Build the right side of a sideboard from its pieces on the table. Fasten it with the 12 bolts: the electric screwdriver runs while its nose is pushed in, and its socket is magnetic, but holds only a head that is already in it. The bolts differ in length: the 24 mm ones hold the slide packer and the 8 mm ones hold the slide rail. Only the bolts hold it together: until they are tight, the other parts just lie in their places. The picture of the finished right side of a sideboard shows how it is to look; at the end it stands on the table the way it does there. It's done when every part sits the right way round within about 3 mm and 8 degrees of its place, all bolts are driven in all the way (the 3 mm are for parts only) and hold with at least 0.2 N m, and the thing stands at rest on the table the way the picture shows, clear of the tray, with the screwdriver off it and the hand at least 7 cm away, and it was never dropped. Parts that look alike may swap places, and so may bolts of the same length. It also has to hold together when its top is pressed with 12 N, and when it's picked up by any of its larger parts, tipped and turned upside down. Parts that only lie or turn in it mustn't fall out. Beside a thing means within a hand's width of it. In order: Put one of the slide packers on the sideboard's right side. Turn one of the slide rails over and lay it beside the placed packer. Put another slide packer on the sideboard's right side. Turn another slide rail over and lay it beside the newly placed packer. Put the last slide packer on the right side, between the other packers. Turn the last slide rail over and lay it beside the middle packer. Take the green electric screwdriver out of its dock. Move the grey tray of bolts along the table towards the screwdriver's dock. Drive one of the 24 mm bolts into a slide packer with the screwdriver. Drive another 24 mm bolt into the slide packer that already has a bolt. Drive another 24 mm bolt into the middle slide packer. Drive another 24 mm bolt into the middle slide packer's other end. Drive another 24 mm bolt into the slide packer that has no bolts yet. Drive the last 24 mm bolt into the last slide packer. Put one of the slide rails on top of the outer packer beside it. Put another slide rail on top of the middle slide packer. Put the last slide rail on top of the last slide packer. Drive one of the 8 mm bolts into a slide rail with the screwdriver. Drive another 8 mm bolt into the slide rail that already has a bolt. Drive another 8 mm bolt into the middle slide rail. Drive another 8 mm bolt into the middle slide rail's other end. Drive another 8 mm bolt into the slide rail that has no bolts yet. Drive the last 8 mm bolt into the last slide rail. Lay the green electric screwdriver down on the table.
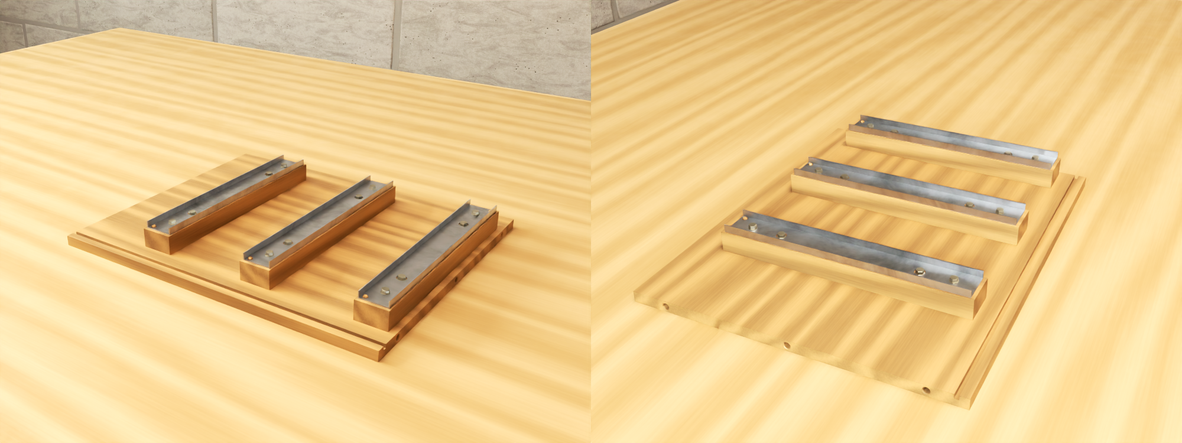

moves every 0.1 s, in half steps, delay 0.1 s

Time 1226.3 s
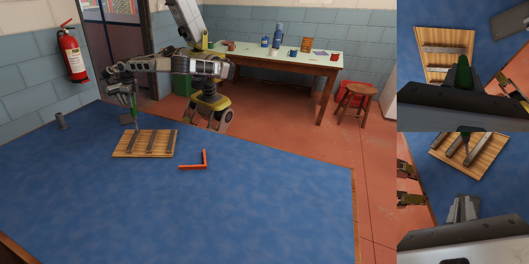C533 R385655563545576454429500430012e391617654 L410637524500600499519501598028e478576501

hold
L498512499
hold
L500512500
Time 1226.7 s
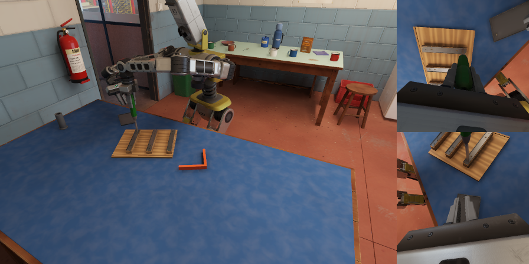C533 R385655563545576454429500430012e391617654 L410638524500600500519500598028e478576501

hold
hold
hold
hold
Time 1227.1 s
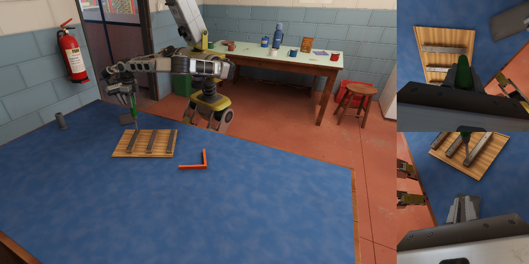C533 R385655563545576454429500430012e391617654 L410638524500600499518500598028e478576501

hold
hold
hold
hold
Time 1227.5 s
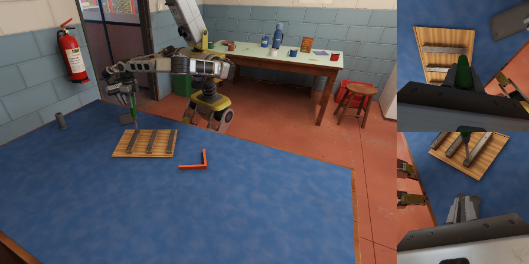C533 R385655563545576454429500430012e391617654 L410638524500600500519500598028e478576501

L500506500500498500500
L500496500500494500500
L500488500500492500500
L500488500
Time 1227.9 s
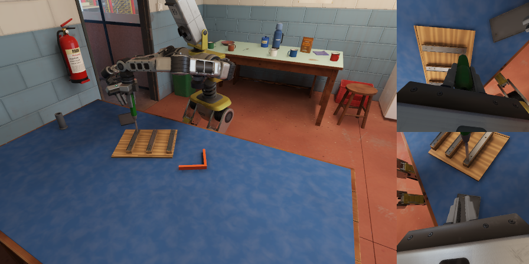C533 R385655563546576454429500430012e391618654 L410637524500600499516501599028e478576501

L500484500
hold
hold
hold
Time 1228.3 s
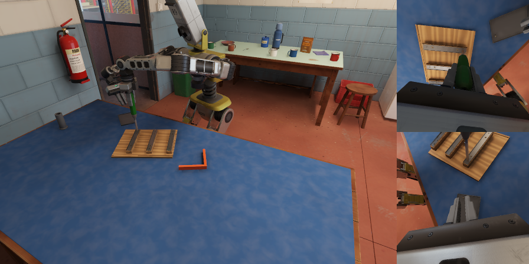C533 R385655563546576454429500430012e391617654 L410635524500600499515500599028e478575501

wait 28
R500502500502498501500 L500492500
R503508500502488507500 L502476501
R507518498503476515500 L502452501
R508526497503464524500 L500426500
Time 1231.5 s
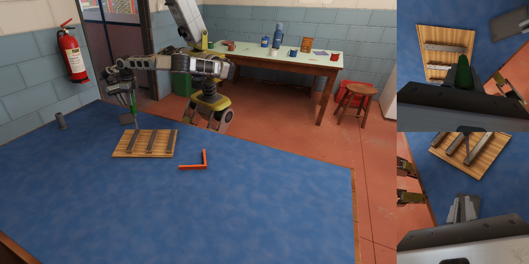C533 R385656563546578456432499427012e391618653 L410633524500600499515500599028e478574501

R508530494505454531503 L501412508
R508534494507448532500 L501412530500502500500
R508534494507448532495 L500422550500504500500
R505534494507448532500 L500436568500504500500
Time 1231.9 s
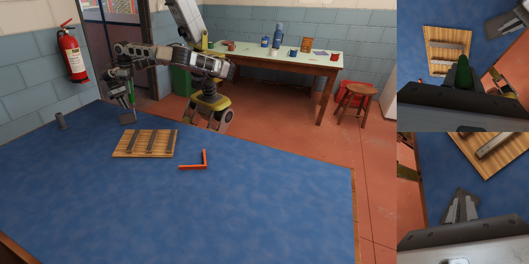C533 R387662562540588473461490409015e389621645 L410616527500600500516500599028e479566505

R506532492507448532500 L502448575500504500500
R505532491506448534500 L501462561500504500500
R505532491504450532500 L502476541500504500500
R503532490505450531500 L501488517
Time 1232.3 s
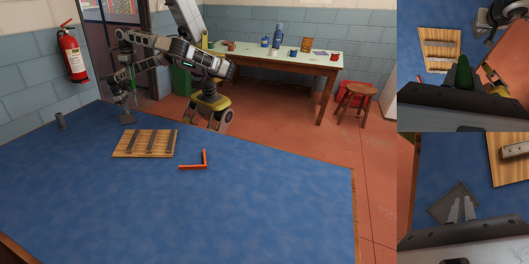C533 R388670561523597491502490401009e388623637 L410604541500600499519501598028e476561515

R503530490507454529500
R502522491503464524500 L500498500
R502514494503476515500
R500506497502488507500
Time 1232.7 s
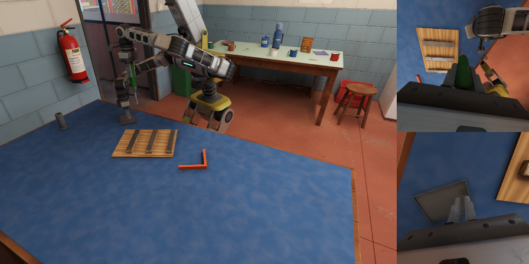C533 R389676558504600499537498407009e387625631 L410603543500600499520501598028e476560516

hold
R500500500
hold
hold
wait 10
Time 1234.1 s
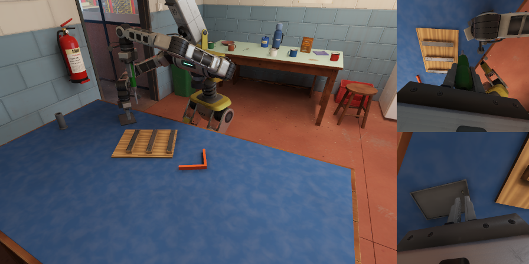C533 R389677558501600500541500409009e387625630 L410603543500600499520501598028e476560516

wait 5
R500502500
R500510500
R500518500499500502500
R500522500
R500520500
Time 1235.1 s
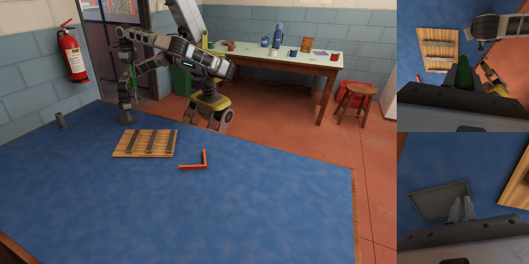C533 R389680558500600499541499409009e388626631 L410603543500600499520501598028e476560516

R500514500
R500510500
R500508500
hold
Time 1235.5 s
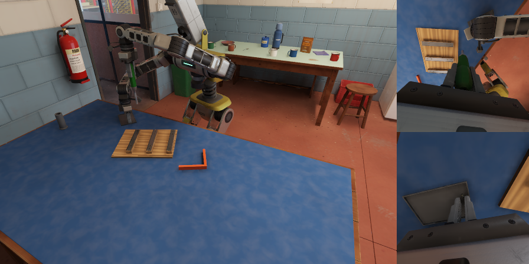C533 R389683558500600499541499409009e388627631 L410603543500600499520501598028e476560516

R500506500
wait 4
R500502500
R500498500
R500496500
R499496502
R499500502
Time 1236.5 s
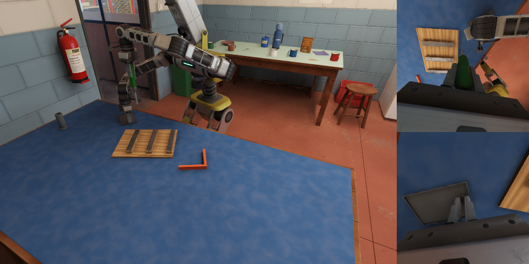C533 R389682558500600499541499409009e388627631 L410603543500600499520501598028e476560516

hold
R500504500
R500506500
hold
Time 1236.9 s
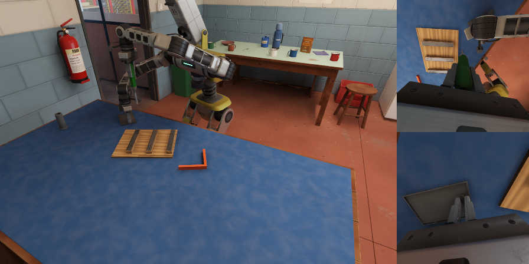C533 R389683558500600499541499409009e388627631 L410603543500600499520501598028e476560516

hold
hold
hold
hold
R500500500501498498503
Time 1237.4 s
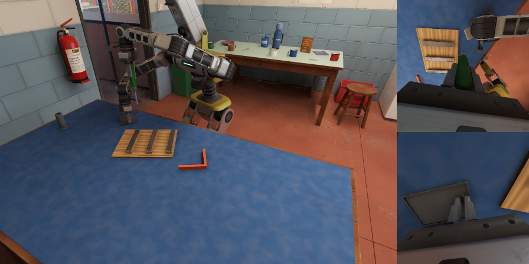C533 R389683558500600499541499409009e388627631 L410603543500600499520501598028e476560516

R501500498501498498503
R503498497500500500495
R504498498
R504500501
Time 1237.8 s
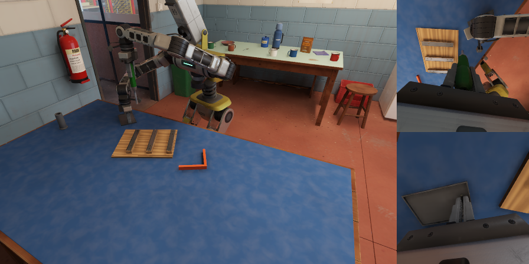C533 R389683558501600500542500409005e388627630 L410603543500600499520501598028e476560516

R505502504
R505502504
R503502503
R503504500
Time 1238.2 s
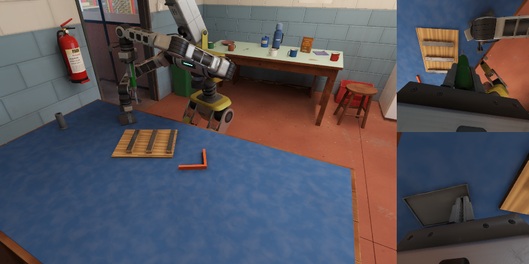C533 R390683558500600500542500409005e388627631 L410603543500600499520501598028e476560516

hold
hold
R502500501500500500495
hold
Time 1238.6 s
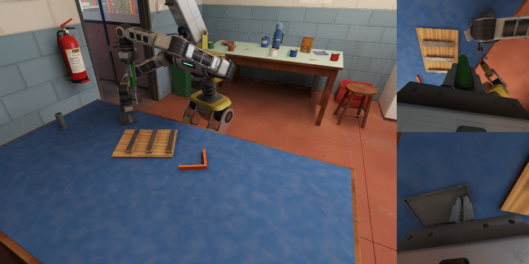C533 R390683558500600500542500409005e388627631 L410603543500600499520501598028e476560516

hold
hold
hold
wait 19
R500492500
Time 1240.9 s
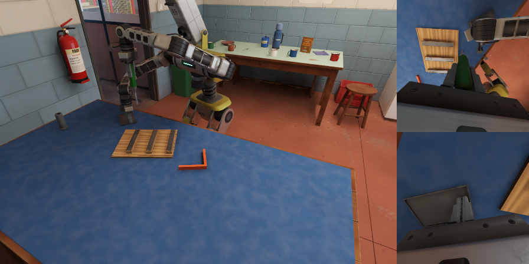C533 R390683559500600500542500409002e388627631 L410603543500600499520501598028e476560516

R500476500
R503460497498504493500 L501496498
R512454492498514477500
R522458487497522463500
